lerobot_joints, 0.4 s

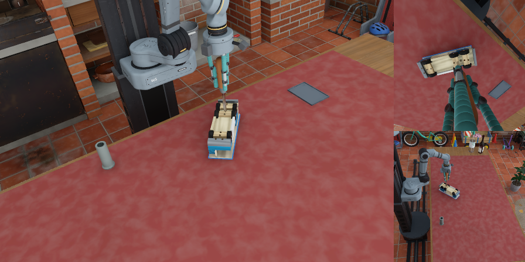R joints -29 14 -1 120 -20 71 96, 442 140 203, 1 -1 -100, -98 18 -1, 32. Torso joints 676. Base. Camera 1429 -386 906, -72 29 -63, 46 88 -13
{"j1.pos": -29.2, "j2.pos": 14.1, "j3.pos": -0.8, "j4.pos": 119.8, "j5.pos": -20.3, "j6.pos": 71.5, "j7.pos": 95.7, "grip.pos": 25, "t1.pos": 675.9, "forward.pos": 0.0, "left.pos": 0.0, "turn_left.pos": 0.0}

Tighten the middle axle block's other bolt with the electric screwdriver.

{"j1.pos": -29.1, "j2.pos": 14.2, "j3.pos": -0.1, "j4.pos": 120.0, "j5.pos": -20.1, "j6.pos": 70.7, "j7.pos": 95.8, "grip.pos": 0, "t1.pos": 675.7, "forward.pos": 0.0, "left.pos": 0.0, "turn_left.pos": 0.0}
